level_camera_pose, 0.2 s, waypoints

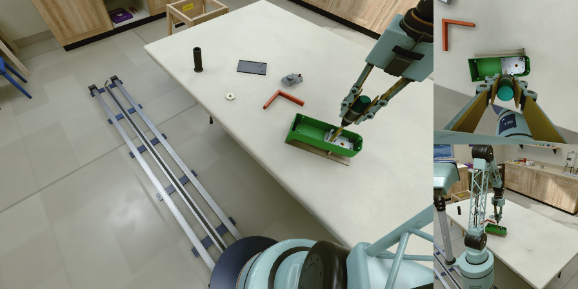R 406 448 409, -1 100 0, 78 1 -62, 33. Base. Head 2 57. Camera 664, 0 84 55, 100 0 0
R602612352499600500578501438033 B500500500 E500500

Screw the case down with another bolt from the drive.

R601612352499600500578501438000
